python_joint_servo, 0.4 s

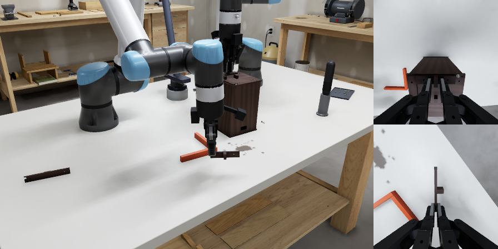R joints -3 15 115 132 87 -52, 587 -303 87, 4 5 -100, 75 -66 -1, 4. L joints 42 5 102 108 90 -145, 351 -23 230, 1 0 -100, 12 99 0, 17. Camera 1212 -871 544, -72 55 -42, 61 79 0
right.servo_j([-0.057, 0.259, 2.008, 2.306, 1.519, -0.906])
right.gripper.move(0.004)
left.servo_j([0.737, 0.087, 1.787, 1.883, 1.575, -2.525])
left.gripper.move(0.017)

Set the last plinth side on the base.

right.servo_j([-0.155, 0.033, 2.095, 2.254, 1.220, -1.729])
right.gripper.move(0.000)
left.servo_j([0.672, 0.136, 1.649, 1.775, 1.454, -2.417])
